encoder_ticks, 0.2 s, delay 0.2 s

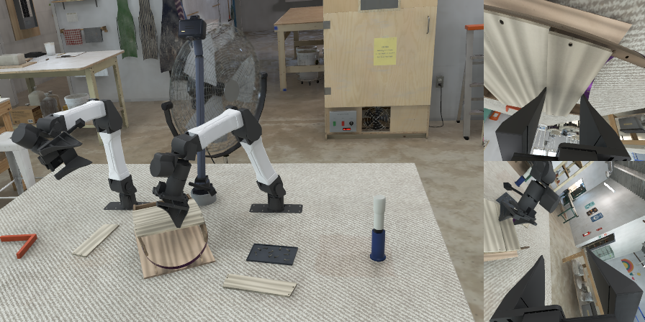R joints -20 1 88 47 11 64, 405 -237 367, 45 88 -14, 36 -4 93, 75. L joints 37 22 77 58 78 -22, 386 27 127, 17 -39 -91, 88 47 -3, 61. Camera 1657 535 852, -91 -20 -37, -18 98 -8
1826,2064,3055,2579,2174,2774,75,2474,2298,2930,2712,2939,1799,61

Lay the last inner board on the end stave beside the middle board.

1826,2064,3055,2579,2174,2774,75,2474,2297,2931,2714,2932,1799,75
